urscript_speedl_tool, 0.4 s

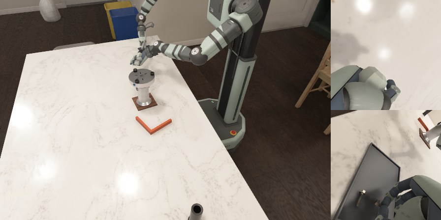R -161 840 1511, -6 100 7, 12 7 -99, 0, tips 15 36 89, 17 47 91, 6 38 53, -8 36 47. L -222 742 1186, -100 -7 -1, 7 -99 -9, 0, tips 31 -51 88, 17 -31 66, 4 -27 63, -7 -23 59. Base. Camera 1613, 0 70 71, 100 1 0

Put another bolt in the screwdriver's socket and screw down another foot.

speedl(in_tool([0.000, 0.000, 0.000, 0.00, 0.00, 0.00]), a=5) # right
rq_move(253) # right
set_thumb([0.000, 0.000, 0.000]) # right
set_index([0.000, 0.000, 0.000]) # right
set_middle([0.000, 0.000, 0.000]) # right
set_ring([0.000, 0.000, 0.000]) # right
speedl(in_tool([0.000, 0.000, 0.000, 0.00, 0.00, 0.00]), a=5) # left
rq_move(255) # left
set_thumb([0.000, 0.000, 0.000]) # left
set_index([0.000, 0.000, 0.000]) # left
set_middle([0.000, 0.000, 0.000]) # left
set_ring([0.000, 0.000, 0.000]) # left
set_base([0.000, 0.000, 0.000])
